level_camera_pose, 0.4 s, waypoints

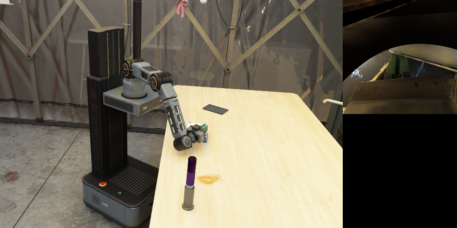R 217 770 1537, 64 -9 76, -77 1 64, 5. Base. Camera 1613, 2 41 91, 100 -5 0
R554693634564491576423501564005 B500500500

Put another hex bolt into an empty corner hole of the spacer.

R554693634565491576424501565000
